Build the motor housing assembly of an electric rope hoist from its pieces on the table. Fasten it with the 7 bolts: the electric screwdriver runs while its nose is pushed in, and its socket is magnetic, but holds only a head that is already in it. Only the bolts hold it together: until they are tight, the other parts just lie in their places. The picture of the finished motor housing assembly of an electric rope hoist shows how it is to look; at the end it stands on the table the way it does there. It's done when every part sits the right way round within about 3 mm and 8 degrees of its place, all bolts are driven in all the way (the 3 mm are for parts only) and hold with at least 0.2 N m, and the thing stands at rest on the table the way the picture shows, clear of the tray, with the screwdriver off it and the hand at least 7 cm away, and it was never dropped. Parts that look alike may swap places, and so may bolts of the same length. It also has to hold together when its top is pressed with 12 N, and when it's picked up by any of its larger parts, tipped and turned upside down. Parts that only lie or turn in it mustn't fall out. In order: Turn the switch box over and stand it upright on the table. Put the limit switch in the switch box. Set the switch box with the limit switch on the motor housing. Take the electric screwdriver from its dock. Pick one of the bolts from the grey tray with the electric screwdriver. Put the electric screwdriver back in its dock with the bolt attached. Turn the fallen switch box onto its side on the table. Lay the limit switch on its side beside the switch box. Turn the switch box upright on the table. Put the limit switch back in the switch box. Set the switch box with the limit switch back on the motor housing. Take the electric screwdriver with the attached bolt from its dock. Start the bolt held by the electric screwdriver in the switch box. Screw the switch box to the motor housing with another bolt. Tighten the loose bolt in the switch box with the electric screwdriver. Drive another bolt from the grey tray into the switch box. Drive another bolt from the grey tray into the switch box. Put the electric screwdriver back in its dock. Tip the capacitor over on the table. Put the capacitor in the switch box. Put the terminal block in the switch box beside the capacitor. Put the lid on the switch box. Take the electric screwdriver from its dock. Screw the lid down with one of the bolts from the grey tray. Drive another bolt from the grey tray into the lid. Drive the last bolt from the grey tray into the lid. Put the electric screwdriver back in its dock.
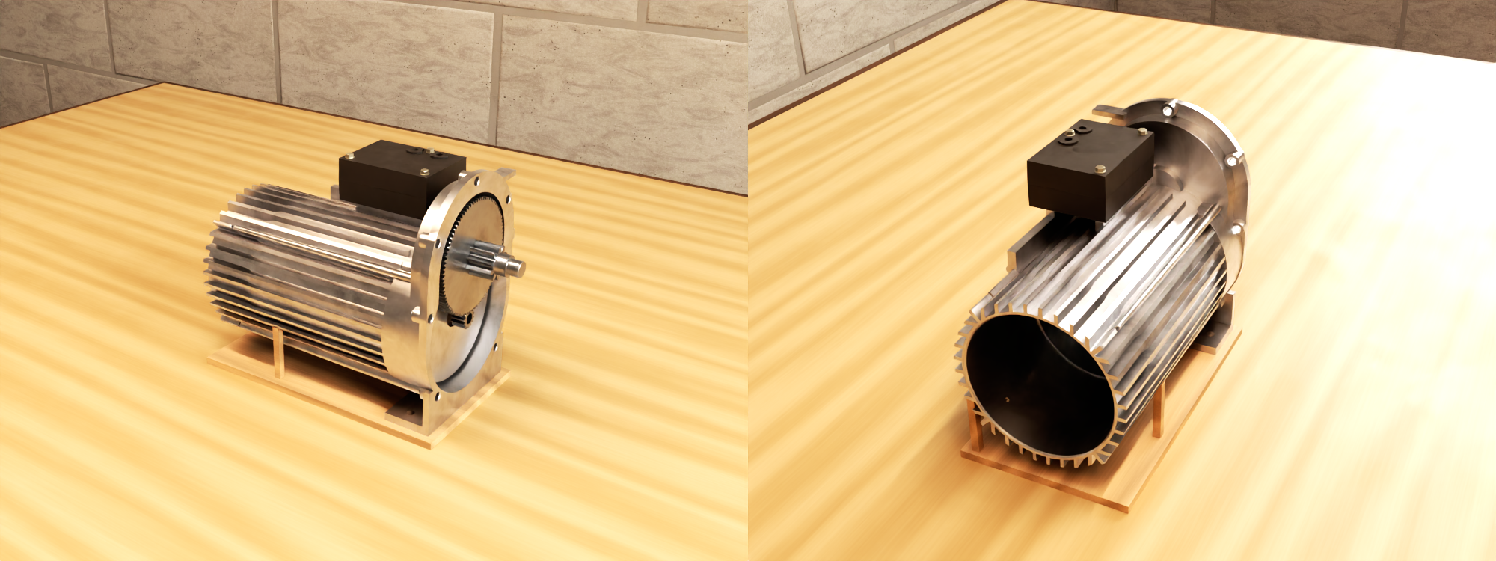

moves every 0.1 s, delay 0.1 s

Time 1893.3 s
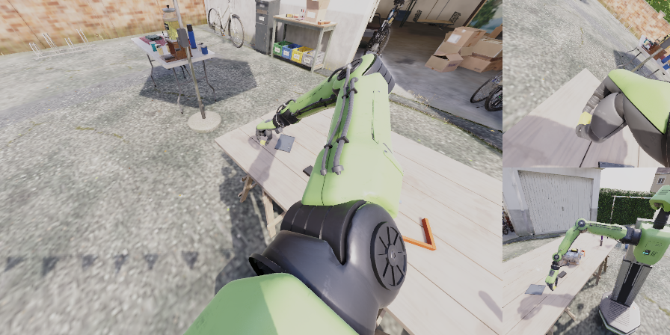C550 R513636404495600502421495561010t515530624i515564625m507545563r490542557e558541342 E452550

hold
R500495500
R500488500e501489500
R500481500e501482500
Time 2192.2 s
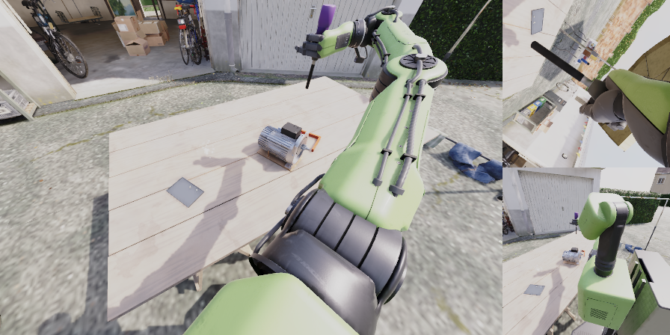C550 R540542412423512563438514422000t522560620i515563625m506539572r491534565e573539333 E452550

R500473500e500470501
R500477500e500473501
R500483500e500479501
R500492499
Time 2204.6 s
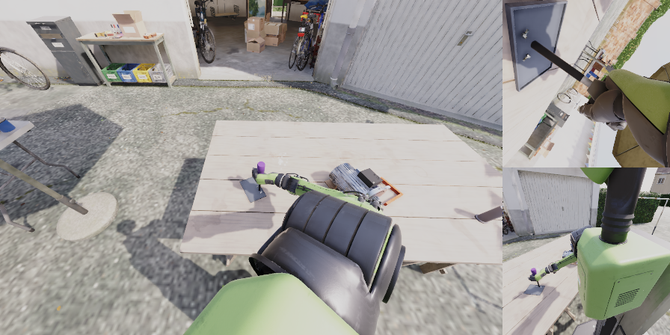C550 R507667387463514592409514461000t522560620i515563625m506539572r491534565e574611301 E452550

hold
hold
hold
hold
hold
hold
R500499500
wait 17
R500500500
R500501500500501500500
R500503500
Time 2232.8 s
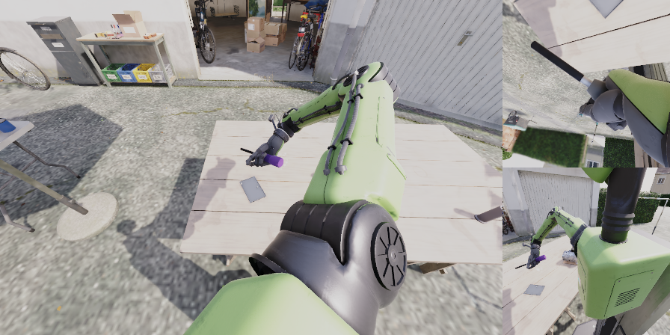C550 R496614355418488443501597477000t522561619i515563624m506539572r491534564e562544340 E452550

R499521501e499522500
R499526501t493521487e499526500
R499529501e499530500
R499528501e499532500
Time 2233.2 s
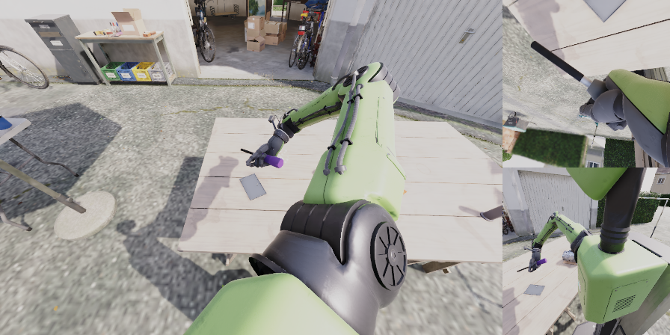C550 R496614355418488444502597477000t522561619i515563624m506539572r491534564e562545340 E452550

R498527501e499532500
R498523502t494522486e498529501
R498516502e498523501
R498507502e498514501
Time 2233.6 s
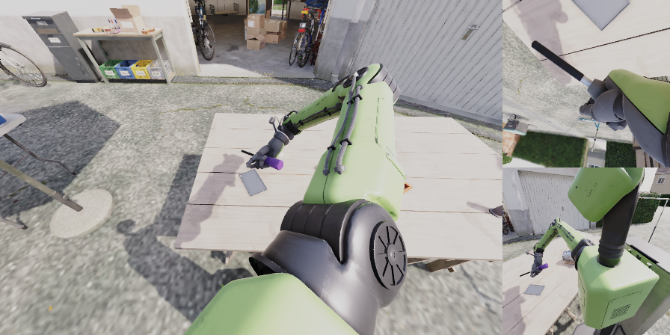C550 R497616354418489444502597478000t522560620i515563624m506539572r491534564e563545340 E452550

hold
R499499500t493522486
hold
hold
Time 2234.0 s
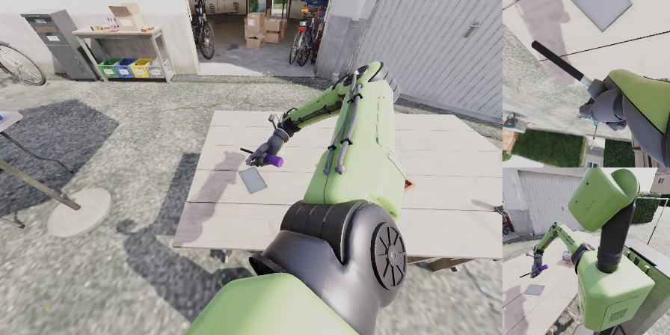C550 R496613355418488443502597477000t522560620i515563624m506539572r491534564e562544340 E452550

hold
R499502500
R499507500e500508500
R499515500e500517500
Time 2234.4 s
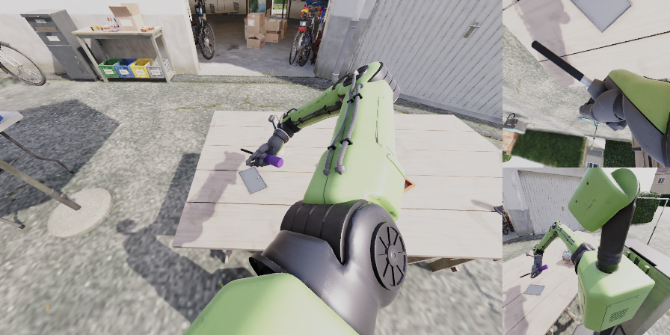C550 R496614355418488444502597477000t522560620i515563624m506539572r491534564e562544340 E452550

R499522501e499523500
R499526501e499527500
R499528501e499530500
R499528501e499531500
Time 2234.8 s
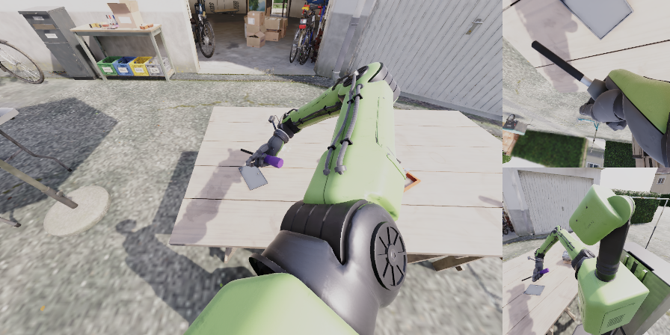C550 R496614355418488444502597477000t522560620i515563624m506539572r491534564e562543340 E452550

R499527501e499531500
R498522501e498528501
R498515502e498522501
R498506502
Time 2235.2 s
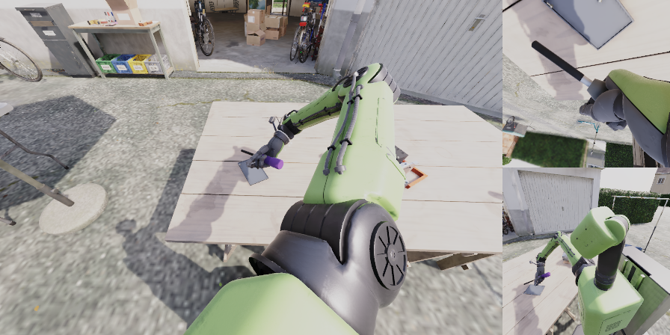C550 R496615355418488444502597477000t522560620i515563624m506539572r491534564e563544340 E452550

hold
hold
hold
hold
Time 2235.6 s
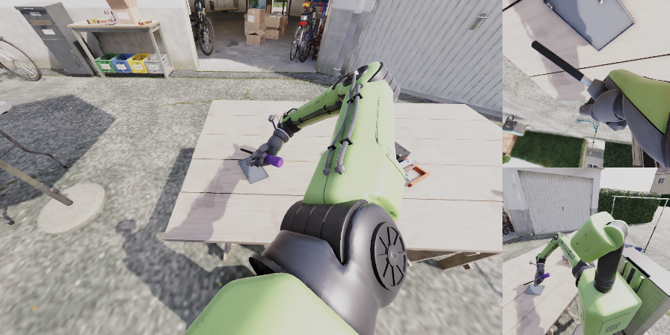C550 R496614355418488443502597477000t522560620i515563624m506539572r491534564e562544341 E452550

hold
R499502500
R499507500e499509500
R499515501e499516500
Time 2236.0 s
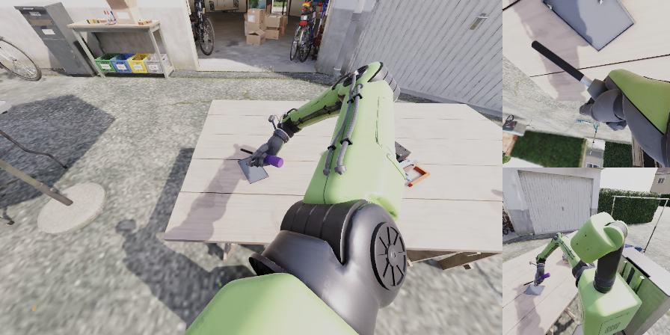C550 R496614355418488443502597477000t522560620i515563624m506539572r491534564e562544341 E452550

R499522501e499523500
R499526501e499527500
R499528500e499530500
R499528500e499531500
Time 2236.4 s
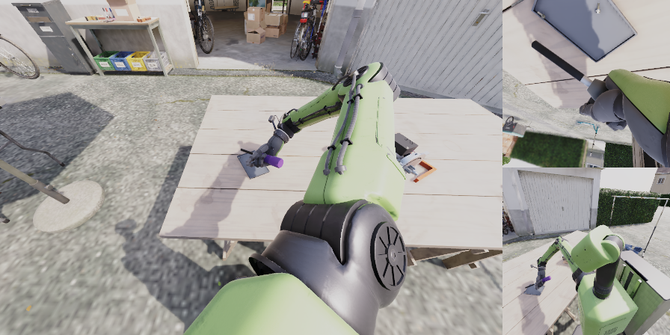C550 R496614355418488444502597477000t522560620i515563624m506539572r491534564e562543340 E452550

R499527501e499531500
R498522502e498528501
R498515502e498521501
hold
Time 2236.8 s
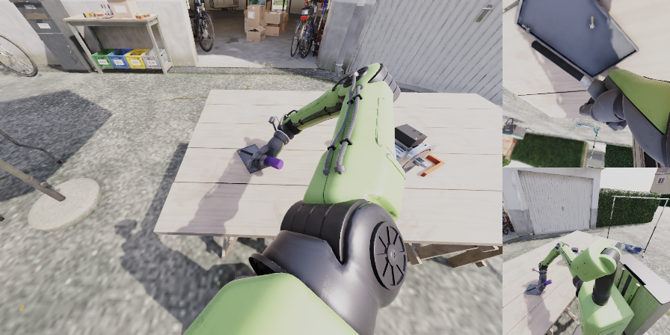C550 R496615355418488444502597477000t522560620i515563624m506539572r491534564e563544340 E452550

hold
hold
hold
hold
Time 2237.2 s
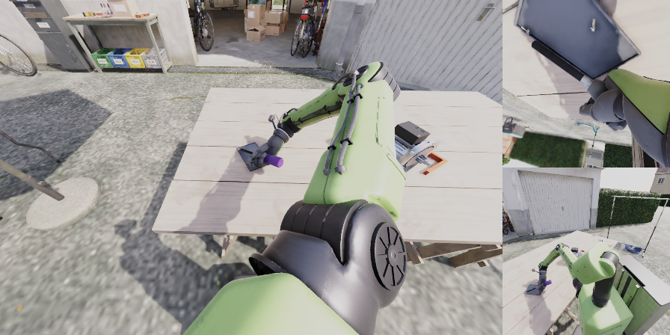C550 R496613355418488444502597477000t522560620i515563624m506539572r491534564e562544341 E452550

hold
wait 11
R499501501
R499506502503499497500
R498512502505498495500
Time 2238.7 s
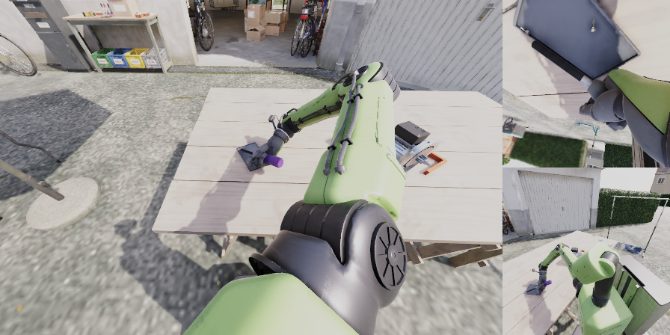C550 R496614355418488444502597477000t522560620i515563624m506539572r491534564e562544340 E452550

R498510502504498495500
hold
hold
hold
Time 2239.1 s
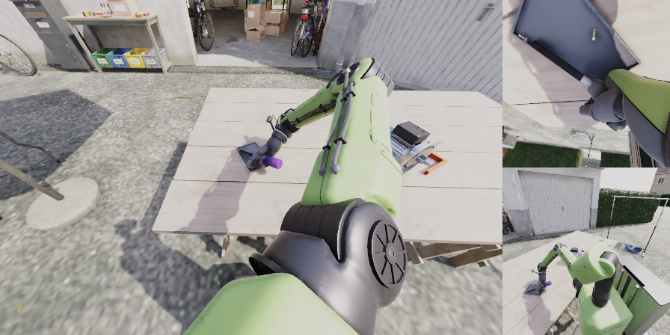C550 R496618355419495441507598482000t522560620i515563624m506539572r491534564e559543342 E452550

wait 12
Rt493522485
hold
hold
Rt493521486
hold
hold
hold
hold
hold
hold
hold
hold
R497501500
R494502499501502499500
R492503499502502498500
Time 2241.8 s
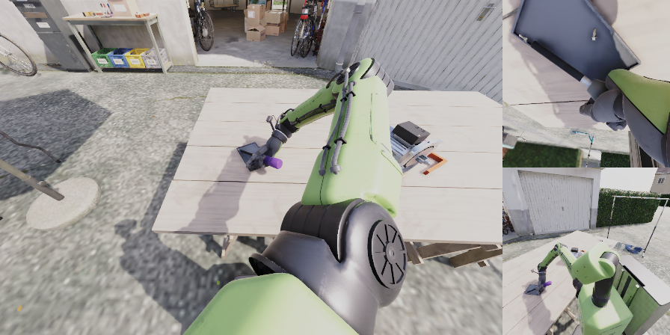C550 R496617355419495441507598482000t522561619i515563624m506539572r491534564e559543342 E452550

R494503501503501497500
R496504503503500497500
R497503504503499497500
R497502504502498497500
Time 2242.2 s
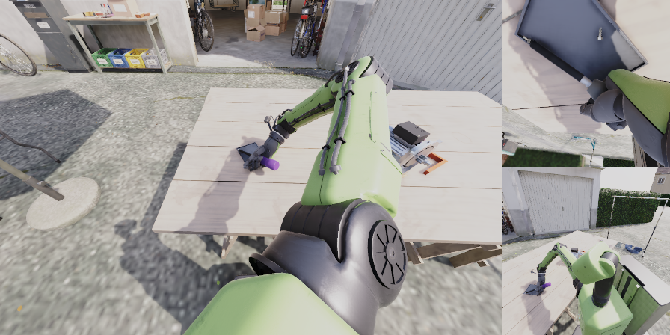C550 R493619356418499443509598485000t522561619i515563624m506539572r491534564e558542342 E452550

R497501504502499496500
R497501504501498495500
R496502503500495491500
R496502502499494491500
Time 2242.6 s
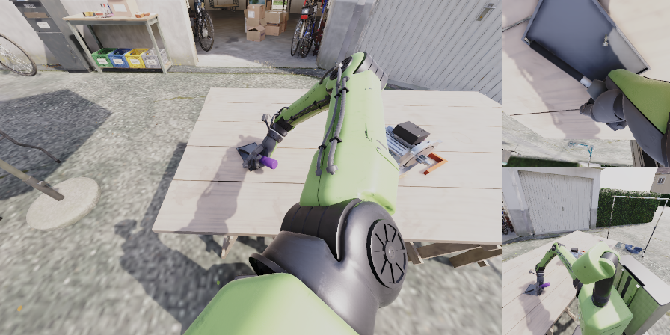C550 R492620358419505441514598489000t522561619i515563624m506539572r491534564e554540344 E452550

R497501501499496494500
R498501501
R497501502500497498500t498521486
R495501502500496498500
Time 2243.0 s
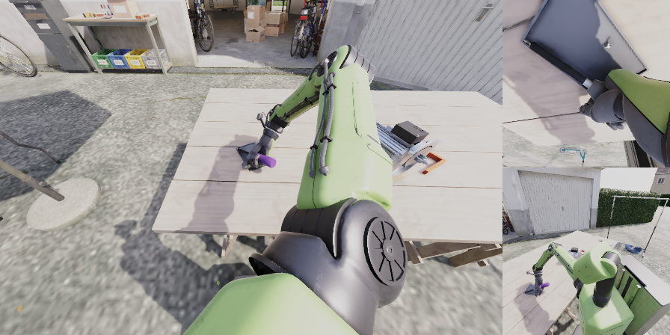C550 R491622359422512438523597490000t522560620i515563624m506539572r491535565e548538346 E452550

R495501501500496498500i506470486
R497501500499497498500
R499501500499497498500
R499501501499496498500r500502495
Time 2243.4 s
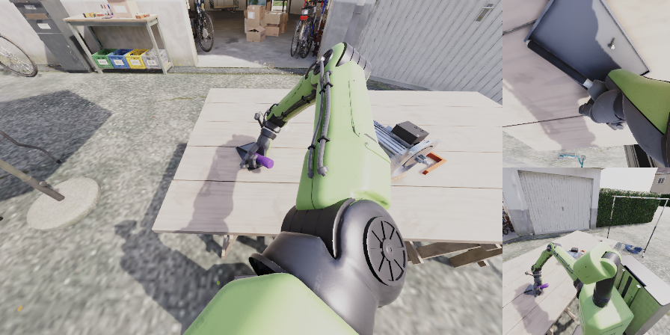C550 R489623359423516438525597493000t524560619i515561624m506539572r490535565e545537347 E452550

R499500501
R499499501498496498500
hold
hold
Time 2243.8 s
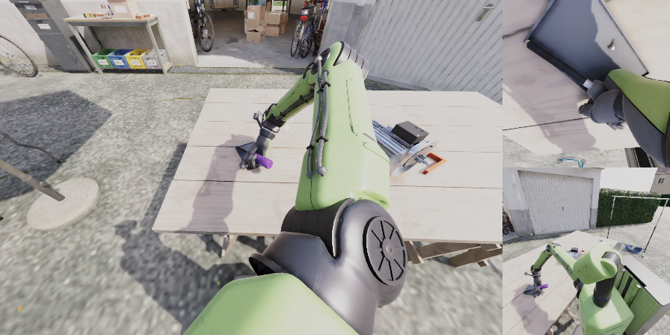C550 R489623360423518438527596495000t524560619i516561624m506538572r490535566e544537347 E452550

hold
R503498498496497500500
R506495495494497502500
R506494495494498502500
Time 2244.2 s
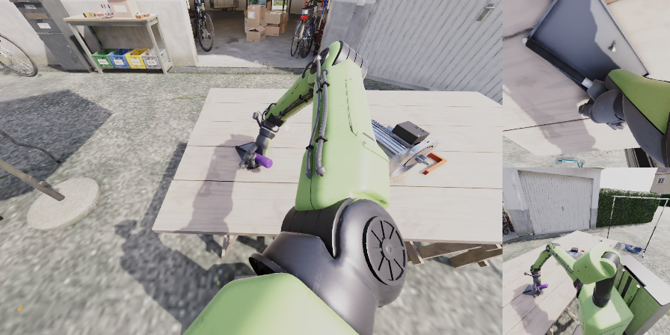C550 R489623360424518438527596495000t524560619i516561624m506538572r490535566e544537347 E452550

R504495495m500500496
hold
R501499498498499500500
hold
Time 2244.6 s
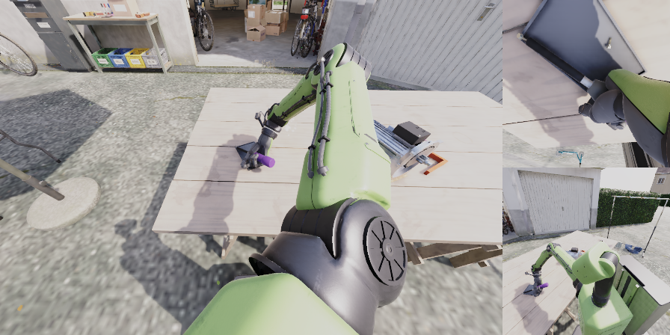C550 R491622358424513437524597491000t524560619i516561624m506538572r490535565e546538346 E452550

hold
hold
R500499498
hold
hold
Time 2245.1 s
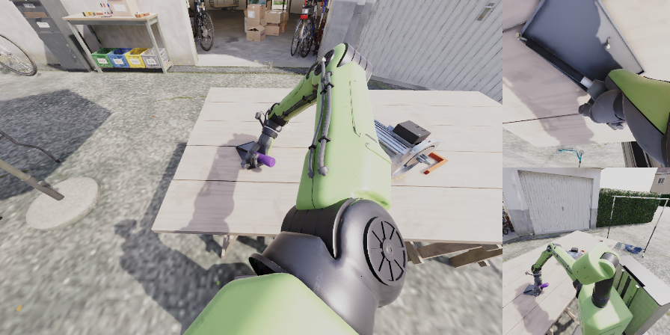C550 R491621358424512436524597490000t524560619i516561624m506538572r490535565e547538346 E452550

R502496498499503503500
R505493497499507509500
R506493497498506509500
R505494497497503506500t496522487
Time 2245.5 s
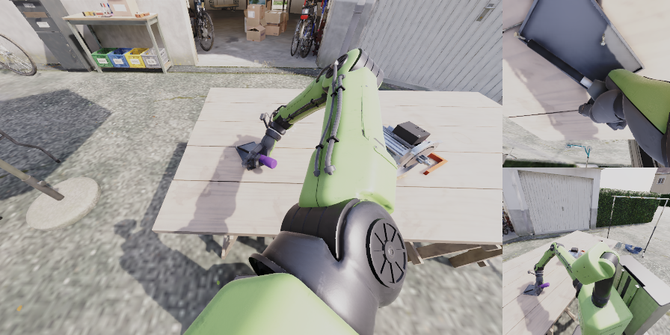C550 R492620358419505441514598488000t524560619i516561624m506538572r490535565e553540344 E452550

R503493498497501504500
R503492498496501504500
R505493497495502504500t496523486
R506495496495502504500t496523485
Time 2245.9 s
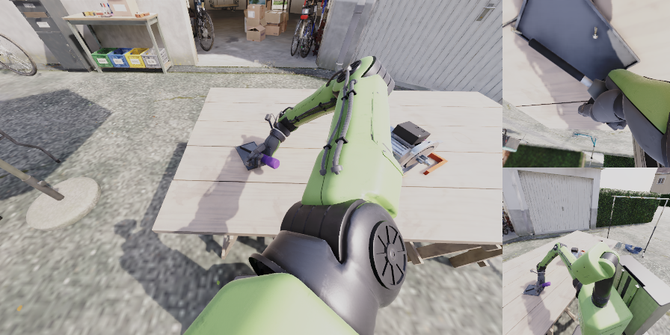C550 R494616357418495444507598482000t524559620i516560624m506538571r490535565e559542342 E452550

R504497497497501503500
hold
Rt495522486
hold
R499500500
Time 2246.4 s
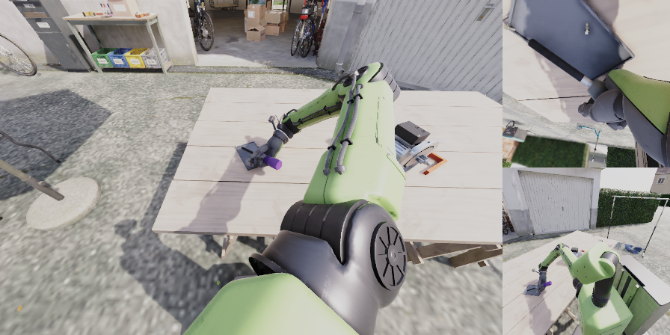C550 R496615356417490445502598478000t525560619i516560624m506538571r490535565e562544340 E452550

hold
hold
hold
hold
hold
hold
hold
hold
hold
hold
hold
Rt494522486
hold
hold
hold
hold
hold
hold
hold
hold
hold
hold
hold
hold
hold
hold
hold
hold
hold
hold
hold
hold
hold
hold
hold
Rt493522486
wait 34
Rt492523485
hold
hold
hold
R496499503501497495500
R492497506502494491500
R489498506503495491500
